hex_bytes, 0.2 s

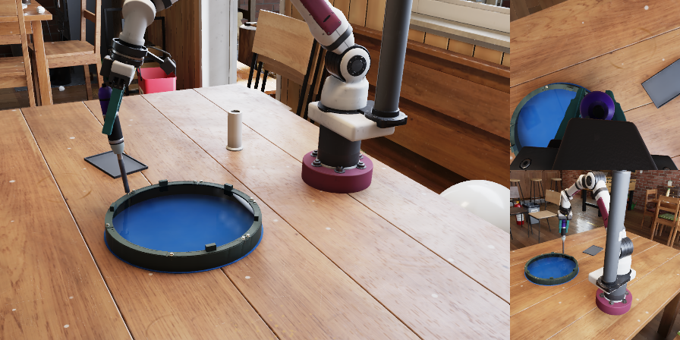R -284 399 1093, -29 95 -7, -7 5 100, 30. Camera 585, 1 41 91, 100 -3 0

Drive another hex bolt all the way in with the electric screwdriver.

7A17DE7C97BC8AE7E5FFF
